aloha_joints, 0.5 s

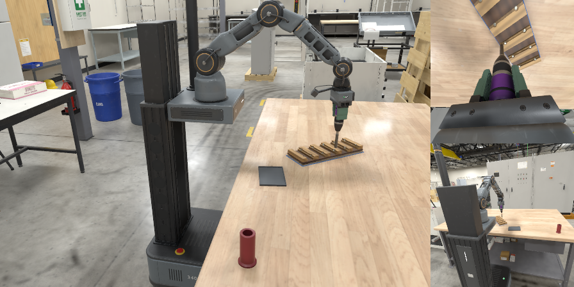R joints 5 48 83 2 46 -21, 601 -42 187, 5 2 -100, -26 97 0, 36. Torso joints 584. Base. Camera 436 -1423 616, -23 90 -38, 97 24 -3
[0.084, 0.839, 1.455, 0.029, 0.797, -0.367, 0.38, 0.584, 0.000, 0.000, 0.000]

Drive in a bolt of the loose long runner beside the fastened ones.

[0.075, 0.839, 1.461, 0.029, 0.788, -0.356, 0.27, 0.584, 0.000, 0.000, 0.000]
